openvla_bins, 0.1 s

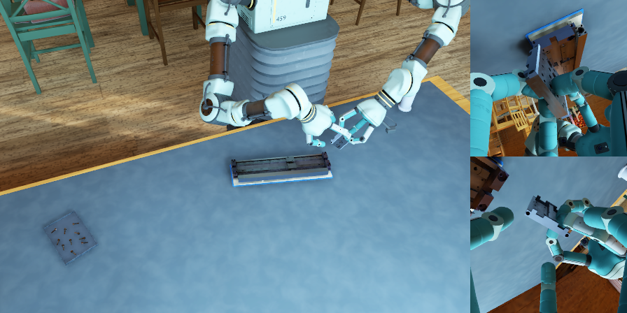R 299 -72 1236, 64 32 70, 68 -66 -32, 77, tips 0 -46 146, 40 23 146, -41 23 146. L 341 -59 1274, -65 67 36, 33 67 -66, 2, tips 0 11 130, 6 -5 129, -6 -5 129. Base. Camera 986, 0 -68 -73

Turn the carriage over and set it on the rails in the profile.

128 128 128 128 128 128 139 128 128 128 128 128 128 128 128 128 128 128 128 111 145 137 0 128 128 128 128 128 128 128 128 128 128 128 128
